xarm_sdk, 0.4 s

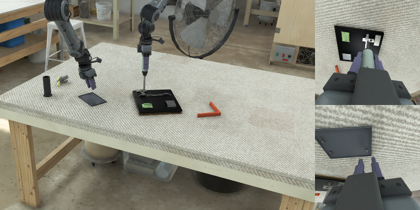R 100 -182 814, 3 29 -96, -100 8 0, 25. L 362 -28 970, 1 1 -100, -71 70 0, 35. Base. Camera 1497 -1484 1663, -52 73 -45, 80 60 6
right.set_servo_cartesian([100.5, -182.2, 814.0, -179.9, 16.9, -94.5])
right.set_gripper_position(224)
left.set_servo_cartesian([362.0, -27.8, 970.1, -180.0, 0.8, -134.8])
left.set_gripper_position(313)
base.move(0.0, 0.0, 0.0)

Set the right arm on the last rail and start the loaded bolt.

right.set_servo_cartesian([100.6, -182.2, 814.2, -179.9, 17.0, -94.5])
left.set_servo_cartesian([361.8, -27.7, 968.3, -179.9, 0.8, -134.8])
left.set_gripper_position(4)
base.move(0.0, 0.2, 0.0)
